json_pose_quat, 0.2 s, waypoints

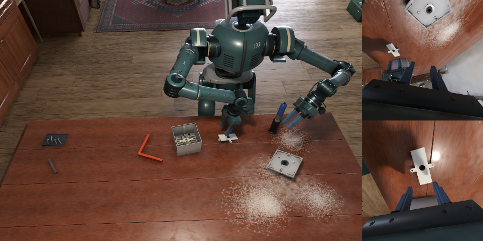R 376 -91 85, 7 -22 -97, 97 26 1, 51. L 479 152 239, 30 -64 -70, 92 -1 40, 40. Base. Camera 1177 -335 1121, -64 2 -77, 4 100 -1
{"right": {"position": [0.376, -0.091, 0.085], "rotation": [0.097, 0.606, 0.787, -0.065], "gripper": 0.051}, "left": {"position": [0.479, 0.152, 0.239], "rotation": [0.371, 0.701, 0.600, -0.104], "gripper": 0.040}, "base": [0.000, 0.000, 0.000]}

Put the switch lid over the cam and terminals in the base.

{"right": {"position": [0.372, -0.053, 0.072], "rotation": [0.112, 0.595, 0.792, -0.078], "gripper": 0.052}, "left": {"rotation": [0.371, 0.702, 0.599, -0.103]}}
